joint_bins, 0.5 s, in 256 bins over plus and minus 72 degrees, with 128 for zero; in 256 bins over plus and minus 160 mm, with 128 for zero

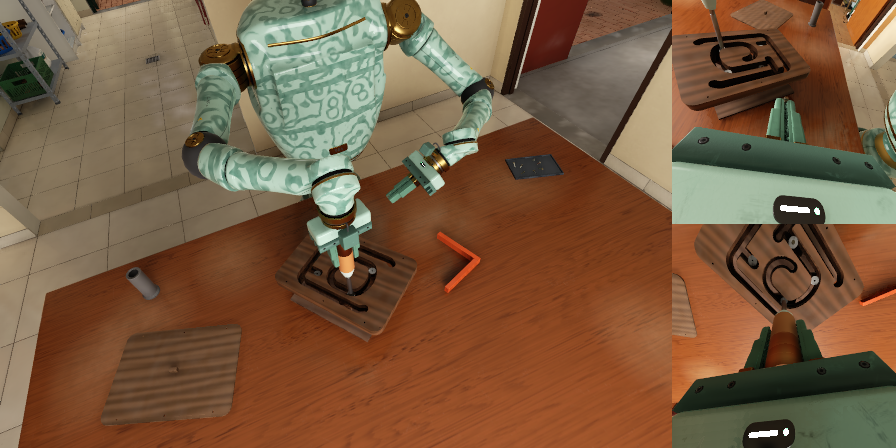R joints 93 23 -79 71 123 -119 81, 585 -150 233, 0 0 -100, -11 99 0, 34. L joints 38 41 -46 111 113 -65 145, 418 46 164, 0 -88 -47, -100 0 0, 2. Torso joints 316. Base. Camera 1014 -264 840, -64 16 -75, 37 92 -11

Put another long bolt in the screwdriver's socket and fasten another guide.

129 128 128 129 129 127 129 57 128 128 128 128 128 128 128 10 128 128 128 128
